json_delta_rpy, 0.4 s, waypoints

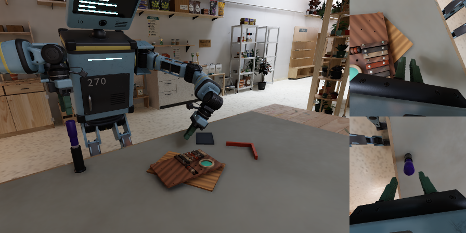R 361 -233 270, 0 0 -100, 98 17 0, 55. L 517 233 87, -28 -52 -81, -88 47 0, 12. Base. Camera 1211 -279 472, -80 51 -31, 55 83 -3

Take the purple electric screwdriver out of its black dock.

{"right": {"position": {"x": 4.9, "y": 4.1, "z": -108.8}}, "left": {"position": {"x": 0.2, "y": -0.1, "z": 0.0}}, "base": {"forward": 0.2, "left": 0.0, "turn_left": 0.0}}
